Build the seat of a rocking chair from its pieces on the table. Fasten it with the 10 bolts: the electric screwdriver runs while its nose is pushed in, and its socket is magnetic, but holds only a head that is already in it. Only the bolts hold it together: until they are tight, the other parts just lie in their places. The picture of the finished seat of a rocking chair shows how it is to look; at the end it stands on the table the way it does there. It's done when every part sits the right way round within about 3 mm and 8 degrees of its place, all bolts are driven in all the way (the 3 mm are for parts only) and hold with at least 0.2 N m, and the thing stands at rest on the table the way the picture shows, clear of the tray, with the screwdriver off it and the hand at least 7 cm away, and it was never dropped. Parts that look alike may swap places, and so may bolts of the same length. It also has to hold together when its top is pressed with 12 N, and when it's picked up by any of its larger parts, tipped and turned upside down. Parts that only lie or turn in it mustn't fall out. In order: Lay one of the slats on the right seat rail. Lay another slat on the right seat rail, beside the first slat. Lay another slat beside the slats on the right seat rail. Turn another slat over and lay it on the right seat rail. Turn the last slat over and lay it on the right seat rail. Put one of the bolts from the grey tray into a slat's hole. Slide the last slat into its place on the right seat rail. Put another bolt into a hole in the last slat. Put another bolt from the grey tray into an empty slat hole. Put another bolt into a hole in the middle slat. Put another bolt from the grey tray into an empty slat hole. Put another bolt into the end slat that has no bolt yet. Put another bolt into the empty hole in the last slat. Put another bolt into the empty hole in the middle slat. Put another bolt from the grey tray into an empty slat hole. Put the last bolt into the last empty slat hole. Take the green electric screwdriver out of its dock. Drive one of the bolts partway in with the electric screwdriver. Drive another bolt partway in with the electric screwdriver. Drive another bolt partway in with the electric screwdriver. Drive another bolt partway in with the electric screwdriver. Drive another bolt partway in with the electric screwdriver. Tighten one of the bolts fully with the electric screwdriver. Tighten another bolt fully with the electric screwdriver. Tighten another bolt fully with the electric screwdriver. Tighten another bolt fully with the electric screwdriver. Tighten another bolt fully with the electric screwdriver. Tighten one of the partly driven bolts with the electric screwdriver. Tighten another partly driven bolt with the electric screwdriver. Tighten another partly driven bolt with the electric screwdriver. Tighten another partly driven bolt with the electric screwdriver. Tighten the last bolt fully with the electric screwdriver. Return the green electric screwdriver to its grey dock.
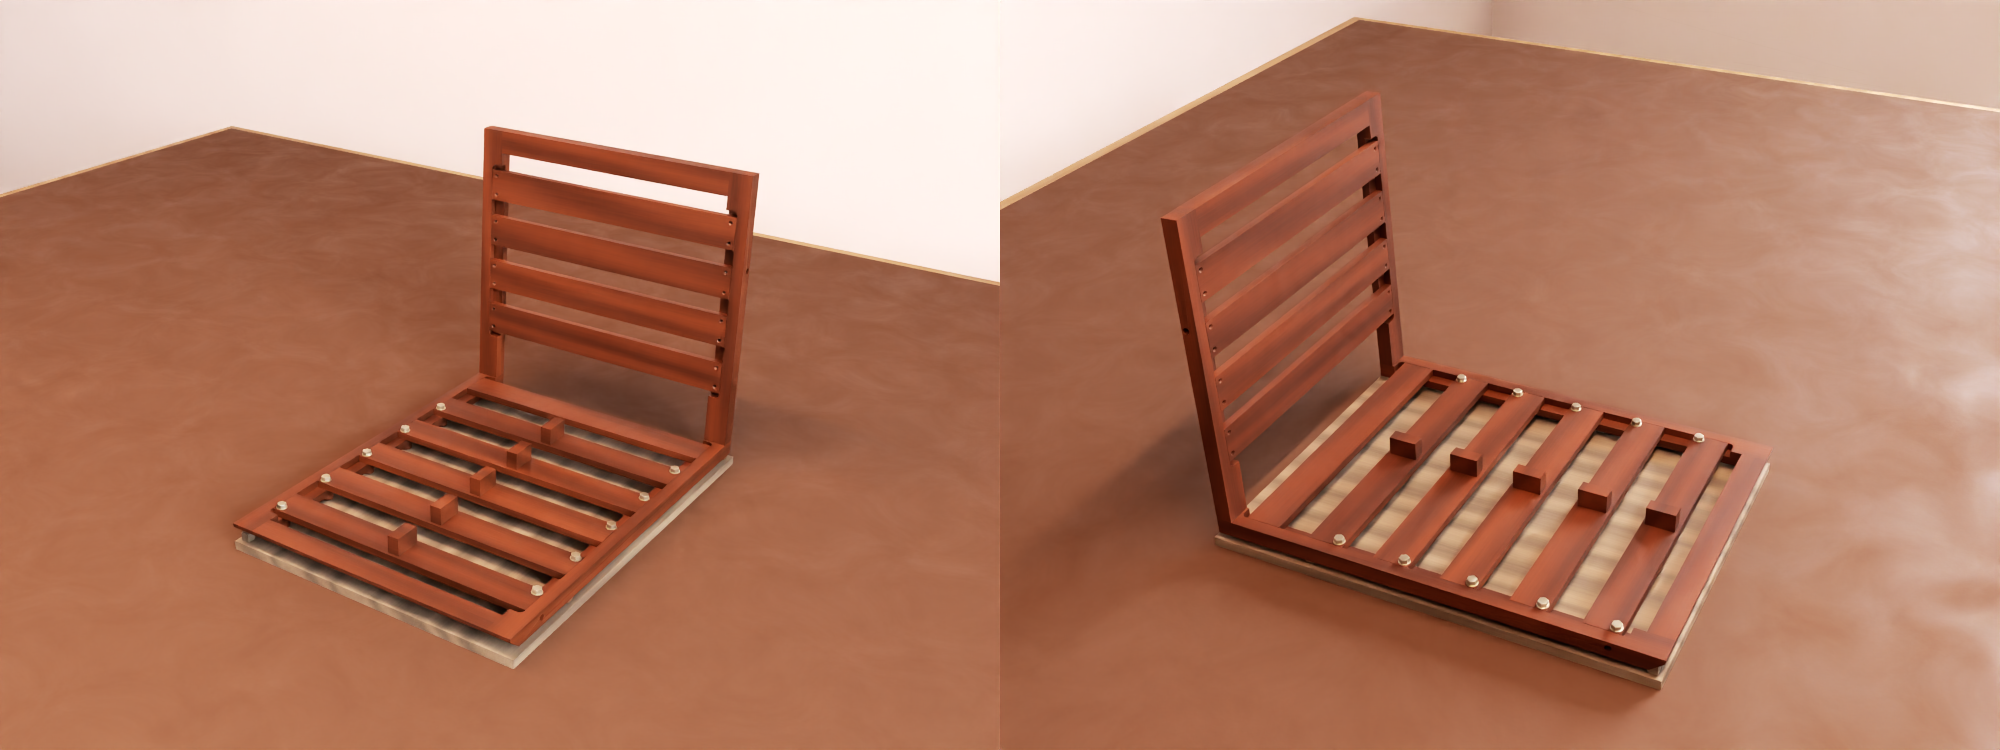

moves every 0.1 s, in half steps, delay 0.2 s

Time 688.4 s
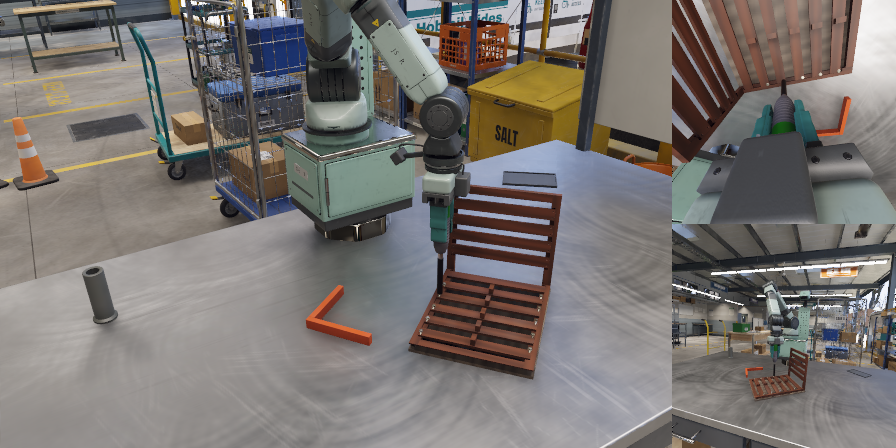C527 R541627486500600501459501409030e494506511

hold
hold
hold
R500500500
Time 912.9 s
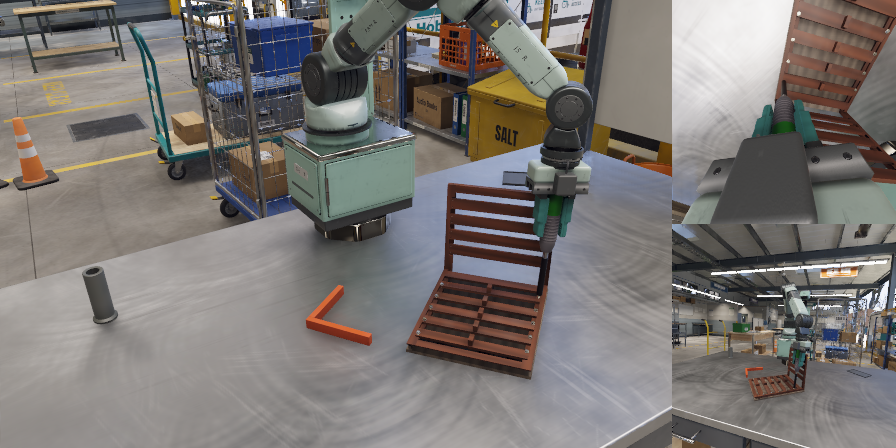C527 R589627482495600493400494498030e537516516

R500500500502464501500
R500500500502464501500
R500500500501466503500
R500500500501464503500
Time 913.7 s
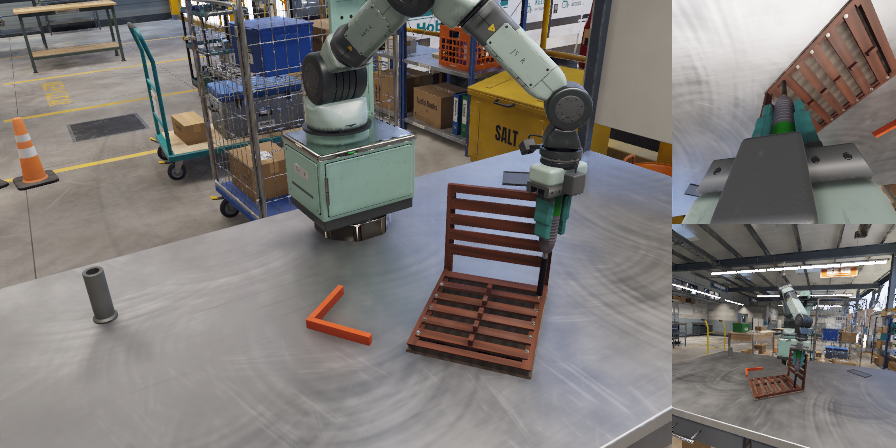C527 R589627482496600493416492446030e533518512

R502498501502464501500
R502498501502464501500
R500500500504466501500e488510486
R501500498502466501500
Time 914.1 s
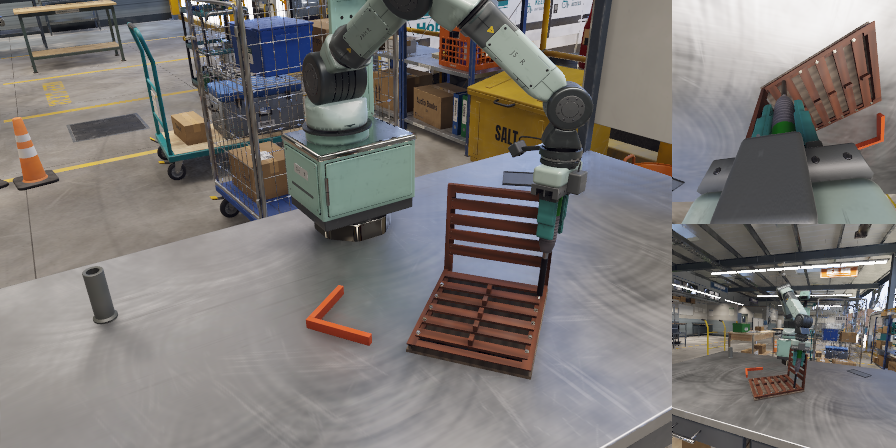C527 R589627482496600493434492425030e532519511

R500500500502464501500
R502498501502470501500
hold
hold
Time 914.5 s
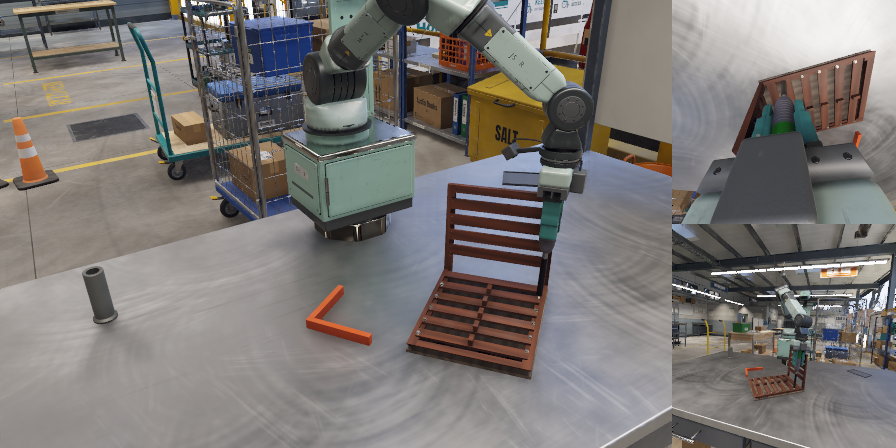C527 R589627482496600494457492410030e529520508

hold
hold
hold
hold
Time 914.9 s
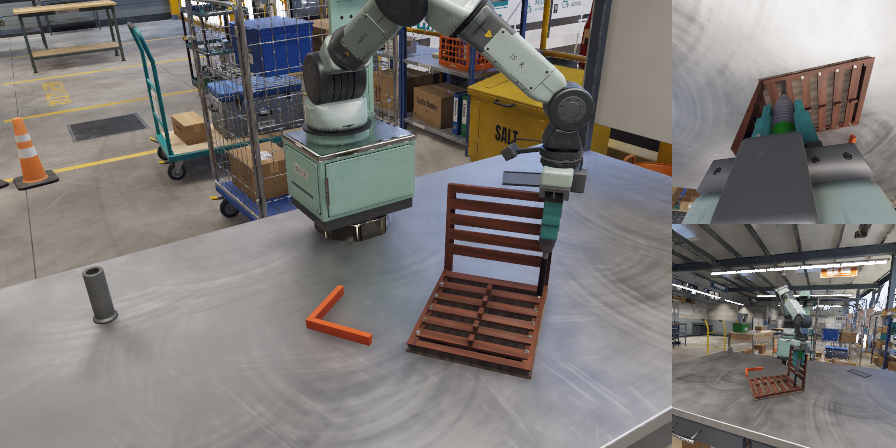C527 R589627482496600494460493409030e529521508

hold
hold
hold
hold
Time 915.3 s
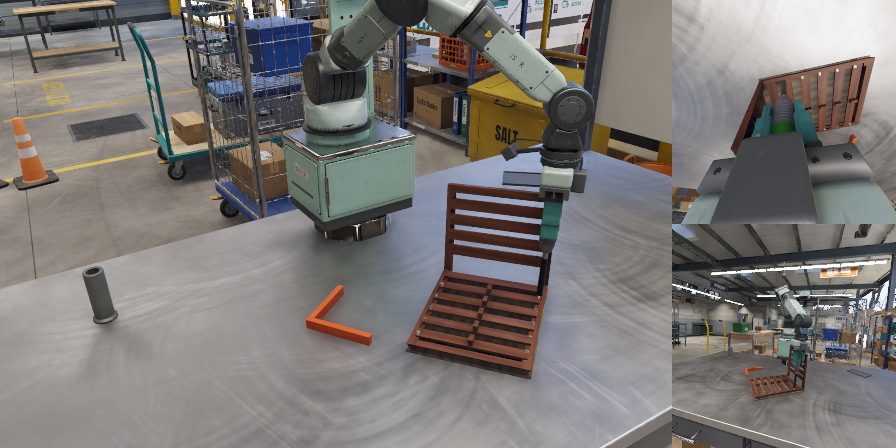C527 R589627482496600494460493409030e529521508

hold
hold
hold
hold
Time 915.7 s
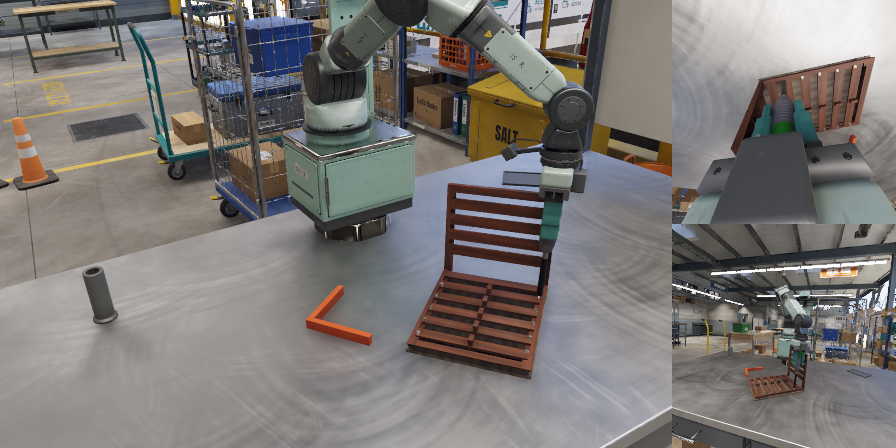C527 R589627482496600494460493409030e529521508

hold
hold
hold
hold
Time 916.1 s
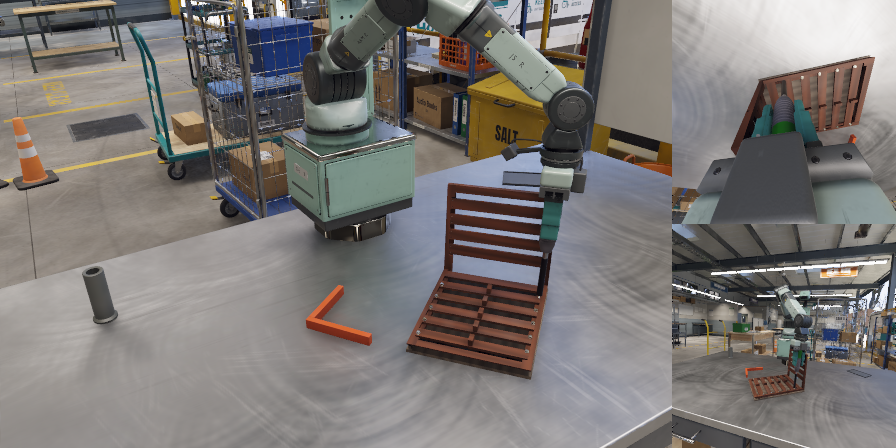C527 R589627482496600494460493409030e529521508

hold
R500500500
hold
hold
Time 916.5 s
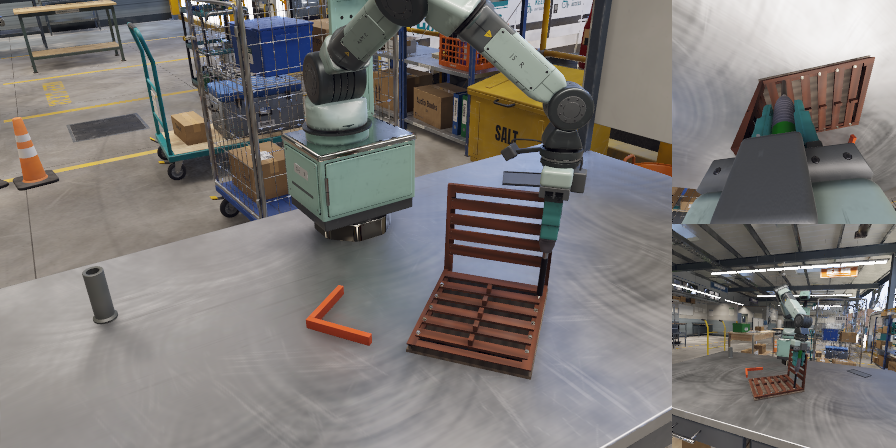C527 R589627482496600494460493409030e529521508

hold
hold
hold
hold
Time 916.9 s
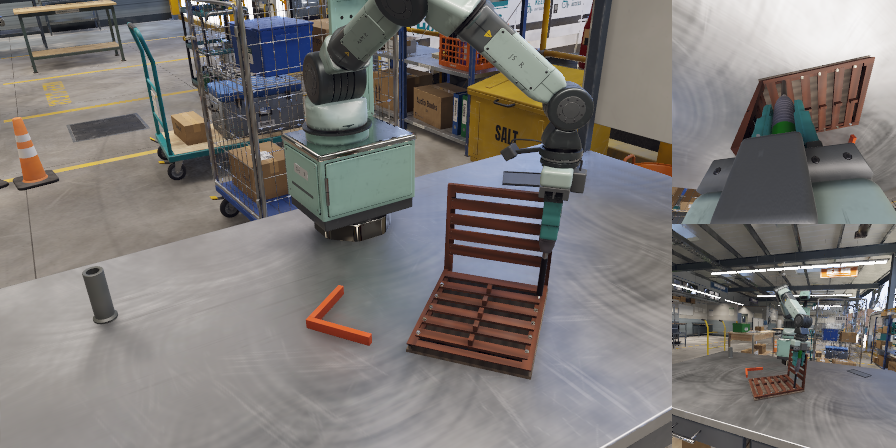C527 R589627482496600494460493409030e529521508

hold
hold
hold
hold
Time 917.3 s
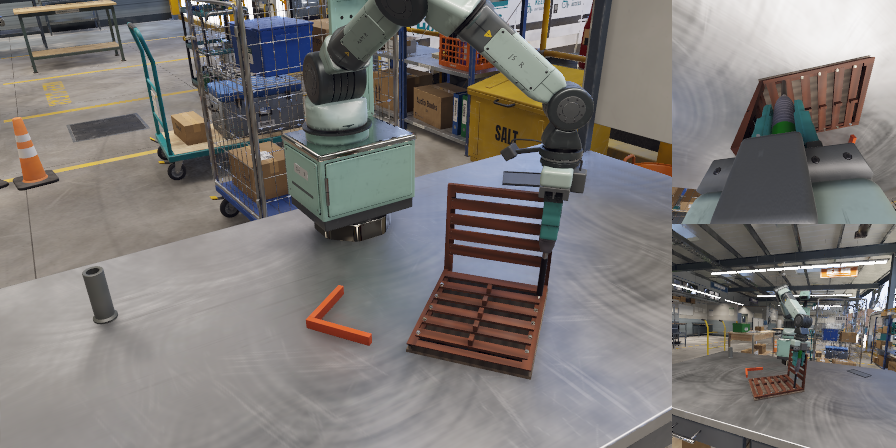C527 R589627482496600494460493409030e529521508

hold
hold
hold
hold
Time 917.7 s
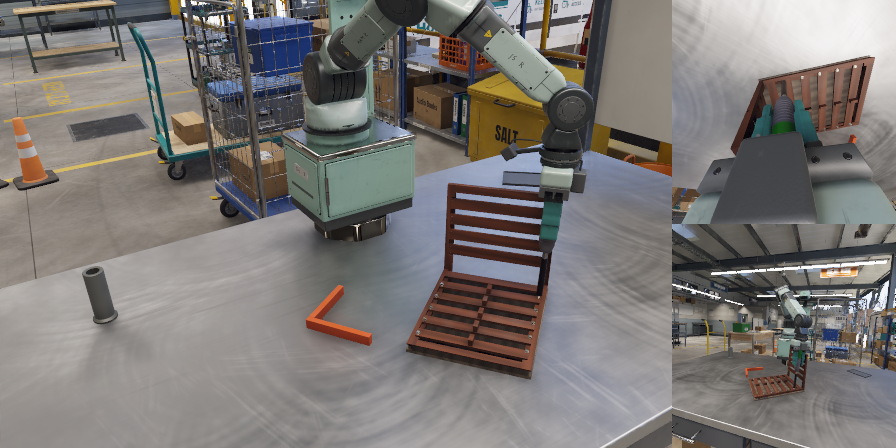C527 R589627482496600494460493409030e529521508

hold
hold
hold
hold
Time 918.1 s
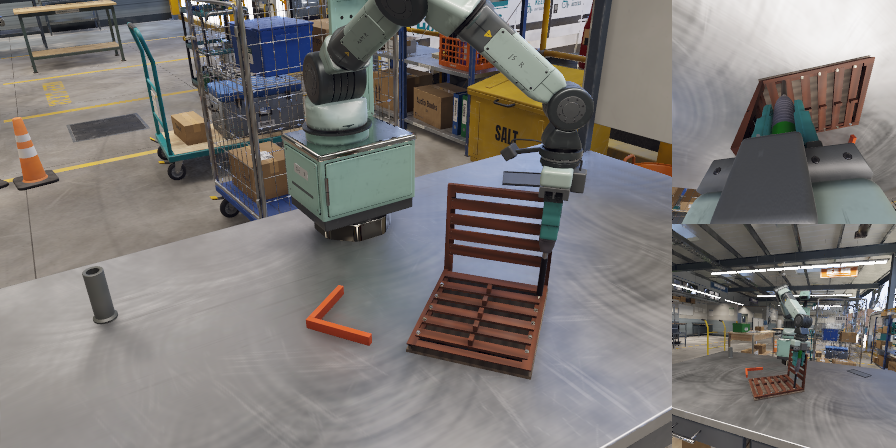C527 R589627482496600494460493409030e529521508

hold
hold
hold
hold
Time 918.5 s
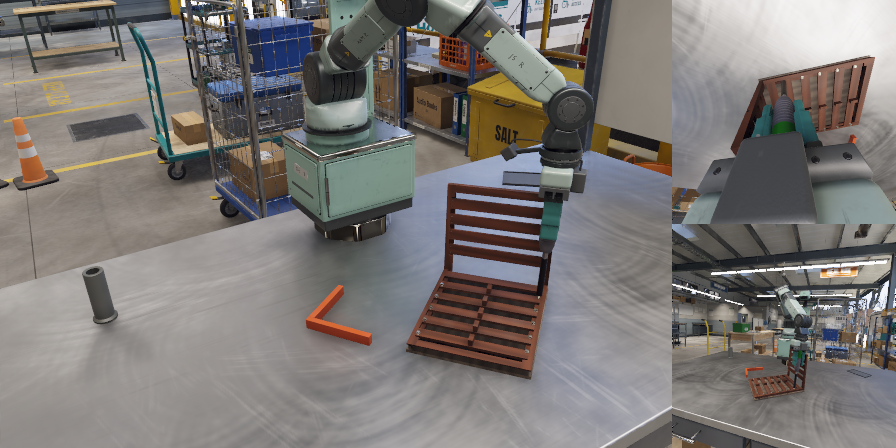C527 R589627482496600494460493409030e529521508

hold
hold
hold
hold
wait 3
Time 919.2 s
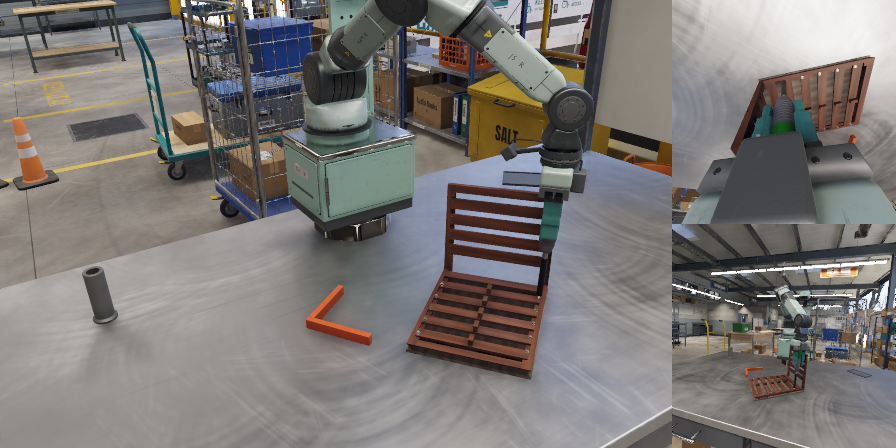C527 R589627482496600494460493409030e529521508

hold
hold
hold
hold
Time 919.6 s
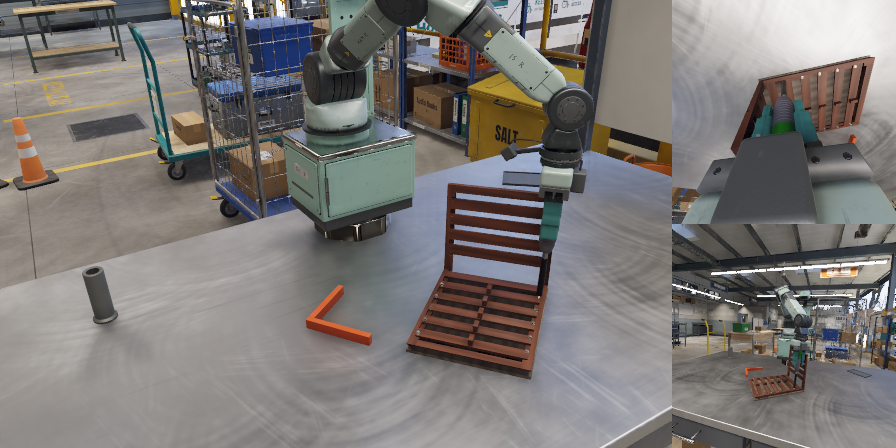C527 R589627482496600494460493409030e529521508

hold
hold
hold
hold
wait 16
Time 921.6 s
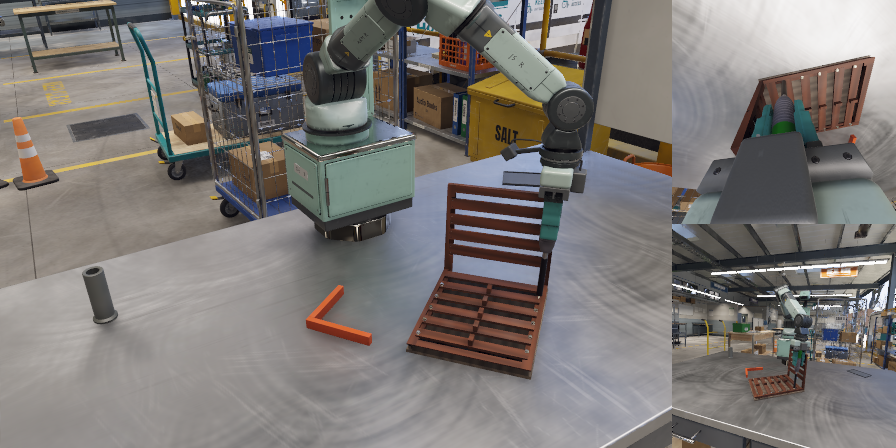C527 R589627482496600494460493409030e529521508

hold
hold
hold
hold
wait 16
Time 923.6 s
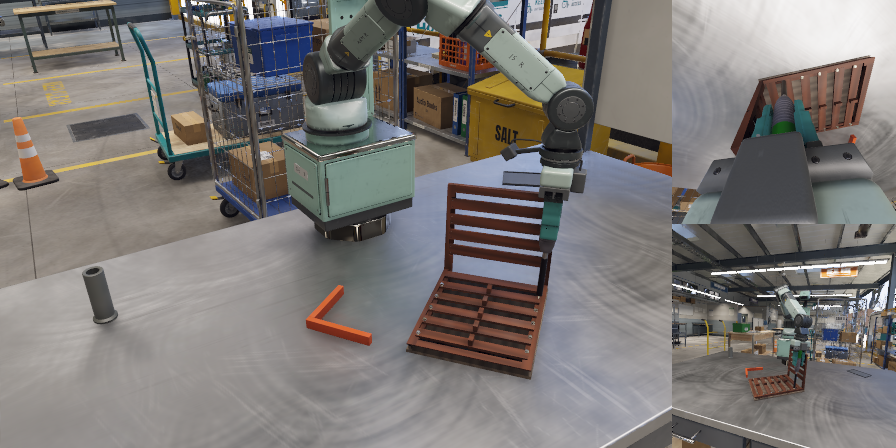C527 R589627482496600494460493409030e529521508

hold
hold
hold
hold
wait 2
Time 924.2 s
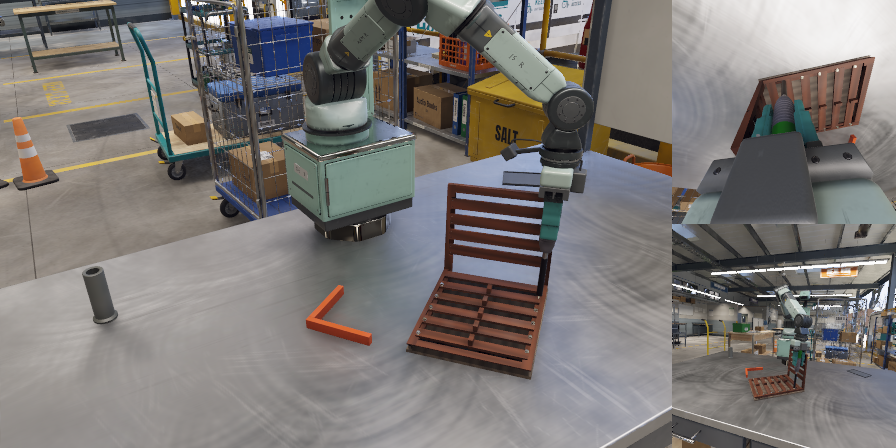C527 R589627482496600494460493409030e529521508

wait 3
R500498500
hold
R499496497
R499496496501500498500
R497496495503500497500
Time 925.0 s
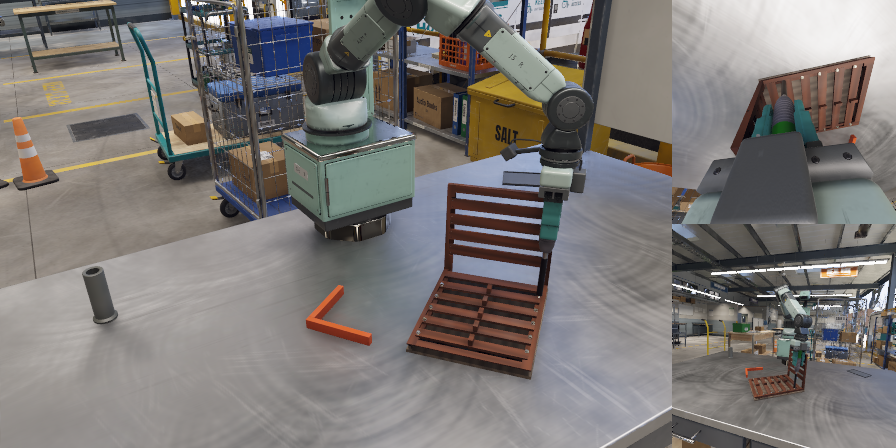C527 R589627482496600494460493409030e529520508

R496498494504498495500
R494498492504500495500
R494498492504500495500
R496498494506500496500
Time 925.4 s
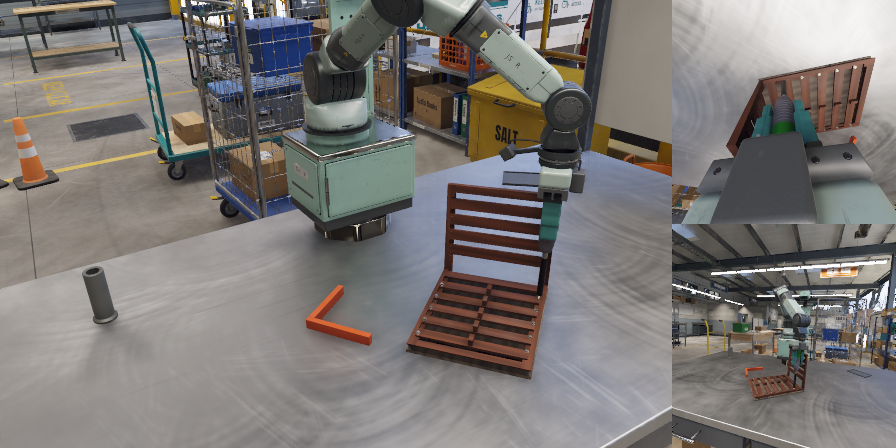C527 R588627481498600496460495409030e527521507

R496500494
hold
hold
hold
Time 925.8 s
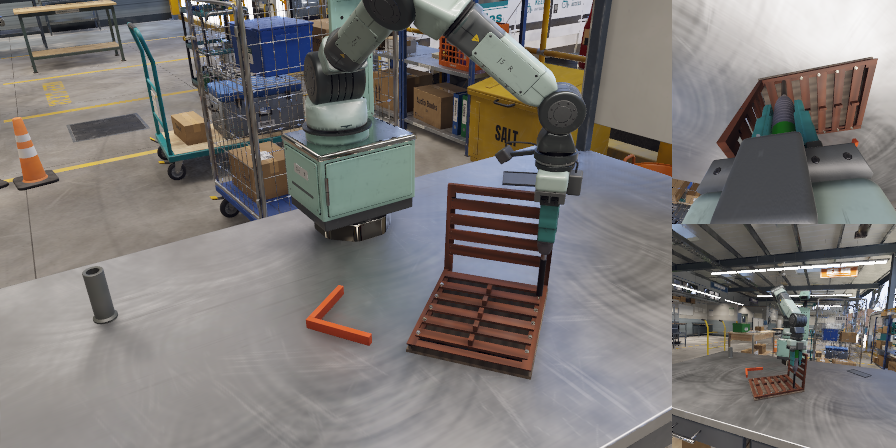C527 R587627480501600499460500408030e524522505

hold
hold
R500500500
R500502500
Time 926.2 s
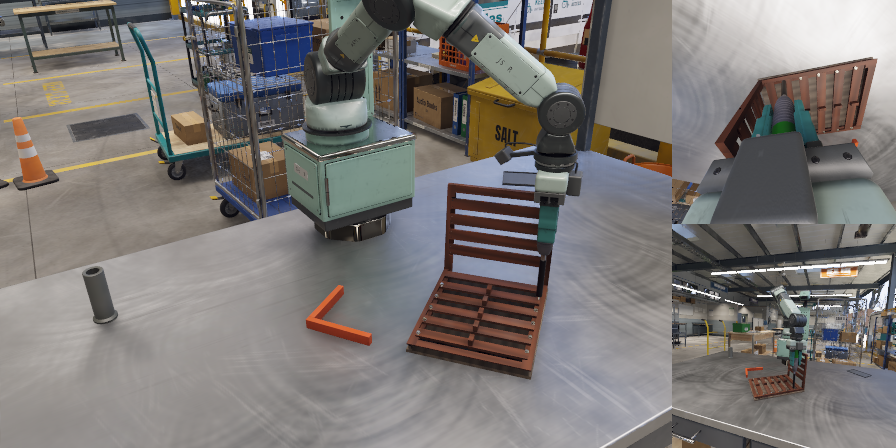C527 R587627480501600499460499409030e524522505

hold
hold
R500502500
hold
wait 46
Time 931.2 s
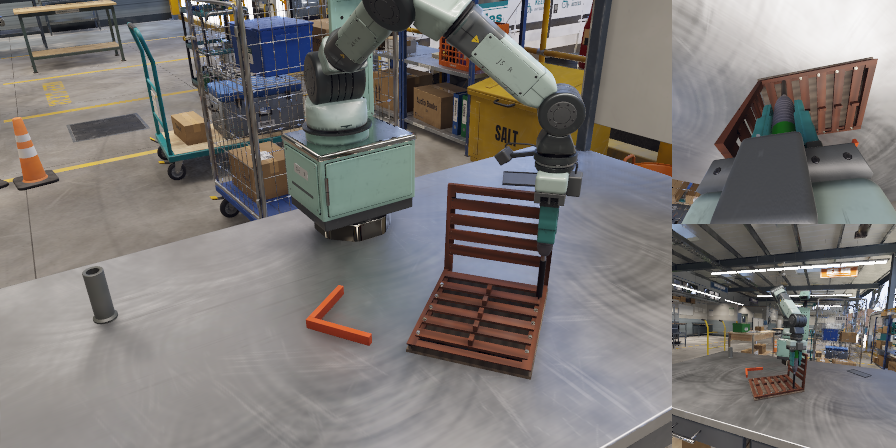C527 R587627480501600499460499408030e524522505

hold
R502500501
R502498501
hold
R500496500
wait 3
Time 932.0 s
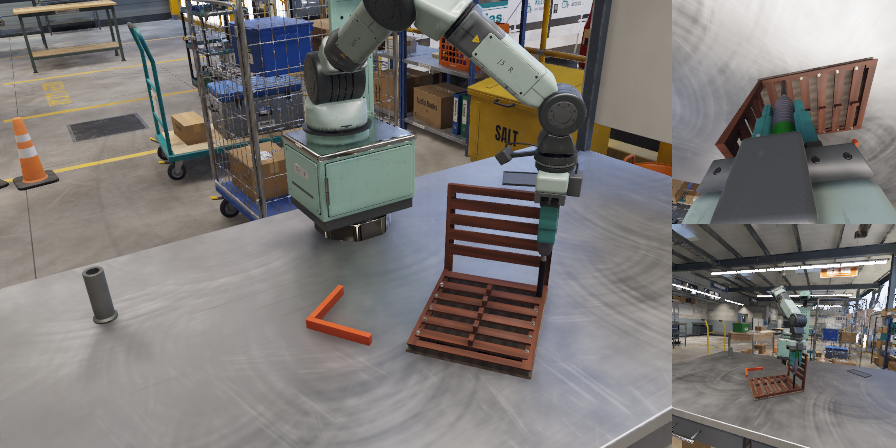C527 R587627480501600499460499408030e524522505

R500500500
hold
R500500500
R500500500
R500502500
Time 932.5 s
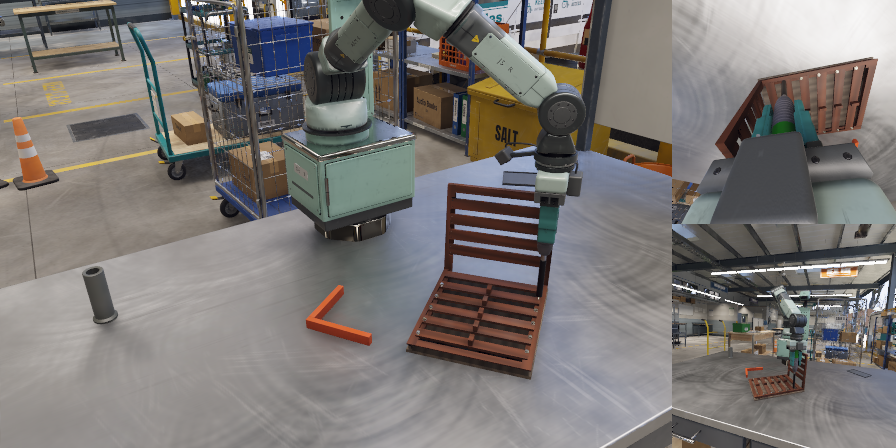C527 R587627480501600499460499409030e524522505

hold
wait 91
R499500502
R499498502
hold
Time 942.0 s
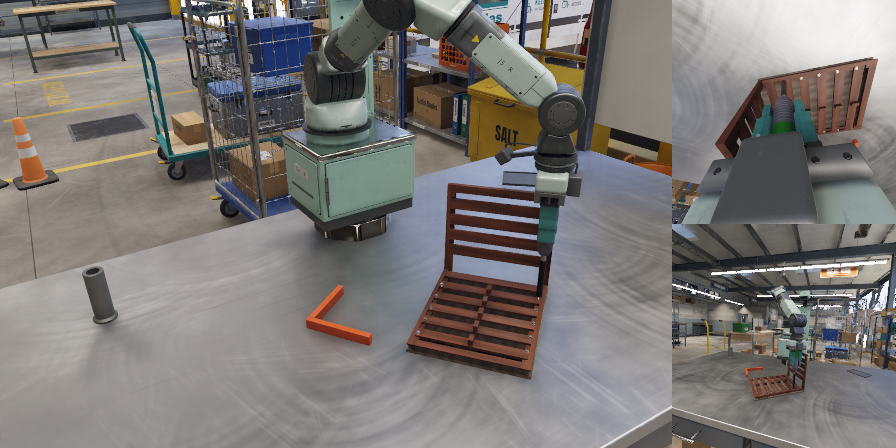C527 R587627480501600499460499409030e524522505

R500496500
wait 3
R500500500
hold
R500500500
R500500500
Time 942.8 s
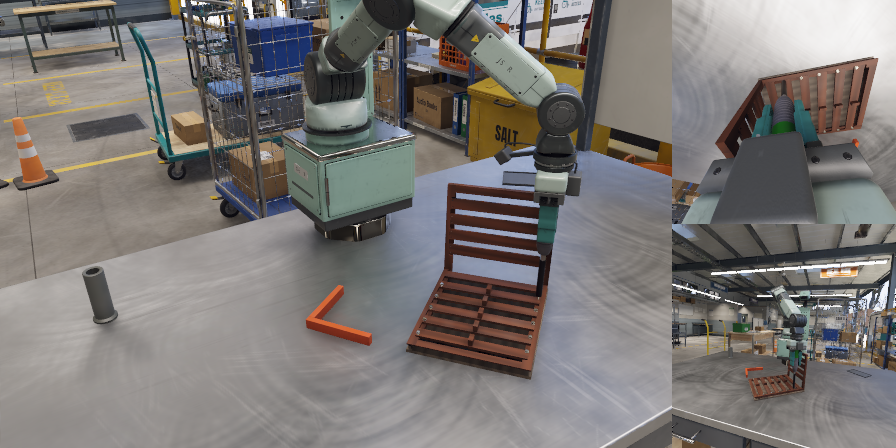C527 R587627480501600499460499409030e524521505

R500502500
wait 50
R500504500
R500508500
R500510500
hold
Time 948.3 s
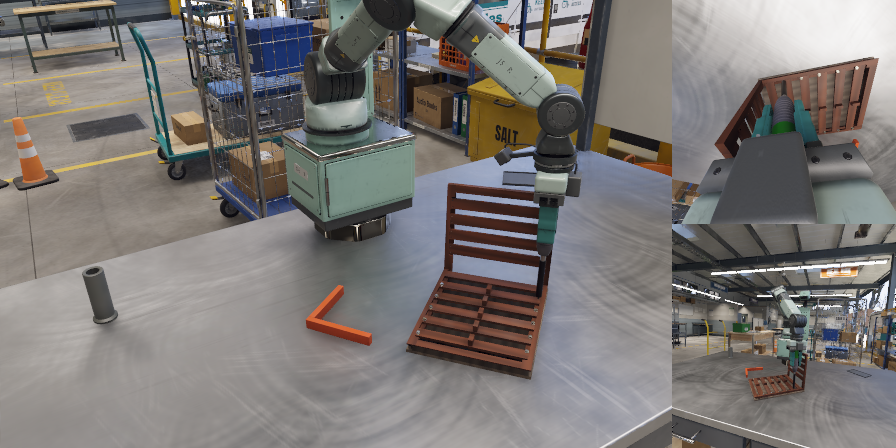C527 R587628480501600499460499409030e524522505

hold
R500506500
hold
hold
